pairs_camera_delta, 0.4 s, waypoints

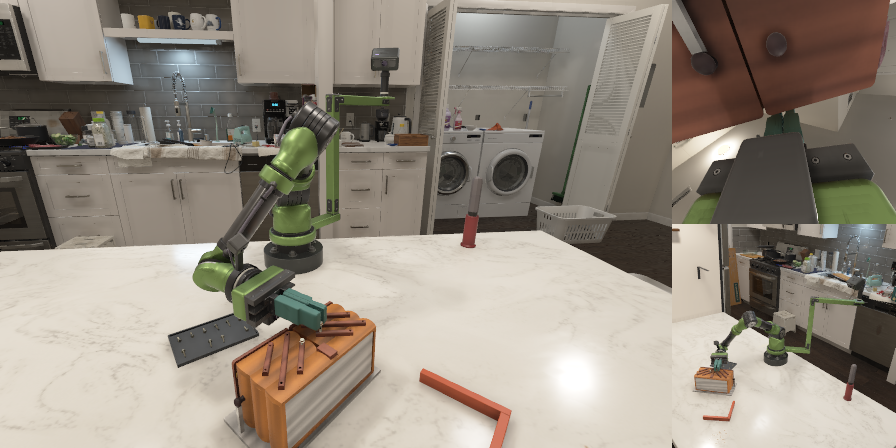R -30 133 472, 85 22 -48, 52 -31 79, 6. Camera 417, 0 -94 -33

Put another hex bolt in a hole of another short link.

position x=+2 y=-1 z=+2 grip=-6
